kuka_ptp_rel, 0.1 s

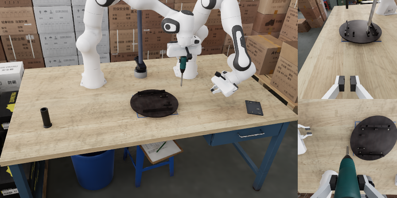R joints 64 13 -9 105 4 60 56, 410 157 307, -1 4 -100, -6 -100 -4, 36. L joints -18 18 0 136 61 70 23, 494 347 122, 0 -86 -51, -100 3 -4, 10. Camera 1710 -426 961, -80 23 -56, 26 97 4

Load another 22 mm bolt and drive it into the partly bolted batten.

R: PTP_REL {A1 -0.14, A2 -3.19, A3 0.78, A4 4.22, A5 -0.59, A6 -0.98, A7 -6.08}
R: GRIP(26.6)
L: PTP_REL {A1 0.50, A2 0.37, A3 -1.07, A4 -1.55, A5 -3.34, A6 -2.83, A7 1.05}
